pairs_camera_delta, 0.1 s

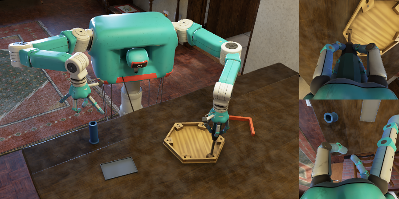R -279 39 1343, -4 82 58, -35 53 -77, 16, tips 0 -15 111, 95 0 110, 0 15 111, -96 0 109. L 291 141 1431, -2 82 58, -99 -9 10, 26, tips 0 20 121, 20 0 122, 0 -20 122, -20 0 122. Base. Camera 1104, 4 -81 -58

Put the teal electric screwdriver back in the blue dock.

R: position x=+1 y=+1 z=-1 rotation rx=+0.1 ry=+0.0 rz=+0.0 grip=+1 thumb thumb_x=+0 thumb_y=+0 thumb_z=+0 index index_x=+2 index_y=+0 index_z=-2 middle middle_x=+0 middle_y=+0 middle_z=+0 ring ring_x=+0 ring_y=+0 ring_z=+1 | L: position x=+1 y=+6 z=+5 rotation rx=+0.3 ry=+0.0 rz=+0.0 grip=-15 thumb thumb_x=+0 thumb_y=-28 thumb_z=-19 index index_x=-41 index_y=-3 index_z=-35 middle middle_x=+1 middle_y=+41 middle_z=-34 ring ring_x=+41 ring_y=-3 ring_z=-34 | base forward=+0 left=+0 turn_left=+0.0
